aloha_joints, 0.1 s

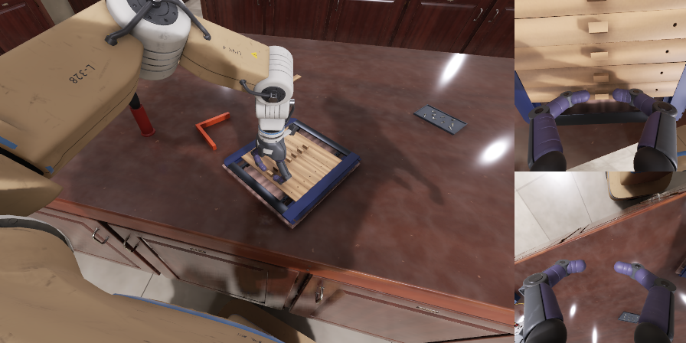R joints 137 39 -128 90 -83 33 52, 414 -368 236, 0 0 -100, 17 99 0, 39, tips 0 -28 130, 0 27 131. L joints 104 12 -128 74 -57 20 -134, 471 197 24, 0 -1 -100, -33 -95 1, 31, tips 0 25 130, 0 -22 130. Torso joints 424. Base. Head 28 50. Camera 97 35 529, 56 30 -77, 47 -88 0
[1.815, 0.201, -2.236, 1.299, -0.996, 0.352, -2.337, 0.24, 0.000, 0.025, 0.130, 0.000, -0.022, 0.130, 2.398, 0.673, -2.230, 1.579, -1.455, 0.583, 0.908, 0.31, 0.000, -0.028, 0.130, 0.000, 0.027, 0.131, 0.424, 0.000, 0.000, 0.000, 0.489, 0.874]

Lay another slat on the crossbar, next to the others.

[1.813, 0.201, -2.236, 1.298, -0.995, 0.352, -2.338, 0.30, 0.000, 0.028, 0.130, 0.000, -0.025, 0.131, 2.398, 0.673, -2.230, 1.578, -1.455, 0.583, 0.907, 0.31, 0.000, -0.028, 0.130, 0.000, 0.027, 0.131, 0.424, 0.000, 0.000, 0.000, 0.489, 0.874]
